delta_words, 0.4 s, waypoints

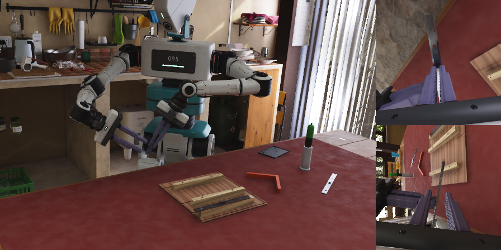R -149 535 1454, 85 50 17, -49 86 -10, 30. L -108 546 1498, -48 87 -10, 87 48 -9, 7. Base. Camera 702, 2 29 96, 100 -5 0

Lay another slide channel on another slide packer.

R left 61 down 3 away 33 tipnear 2 tipleft 12 L right 34 down 15 near 9 tipaway 12 ccw 23 tipright 4 close 7 B500500500
